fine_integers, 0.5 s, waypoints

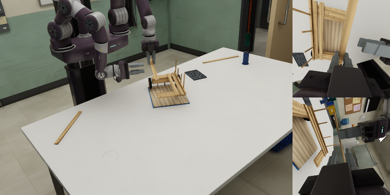R 386 99 220, 53 85 0, 0 0 100, 28. L 377 176 230, 1 0 -100, -53 -85 0, 18. Base. Camera 1555 -736 794, -72 52 -47, 62 78 -8
38623,9908,21988,5497,19039,19027,2801,37719,17576,22997,30166,-8740,109,1812,0,0,0

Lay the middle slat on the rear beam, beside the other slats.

41479,14333,22129,5494,19038,19025,2801,37723,17579,23003,30161,-8741,118,1475,-4,-2,0
